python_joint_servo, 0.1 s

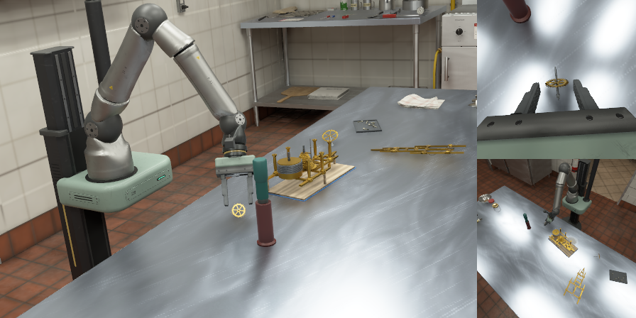R joints -3 31 9 121 -67 38 -52, 524 -22 802, 26 -46 -85, -87 -50 0, 55. Torso joints 430. Base. Camera 1371 -1309 1443, -52 80 -32, 85 51 -9
arm.servo_j([-0.047, 0.538, 0.164, 2.104, -1.172, 0.664, -0.901])
arm.gripper.move(0.055)
torso.move(0.430)
base.move(0.000, 0.000, 0.000)

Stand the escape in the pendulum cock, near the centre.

arm.servo_j([-0.049, 0.569, 0.144, 2.100, -1.214, 0.639, -0.866])
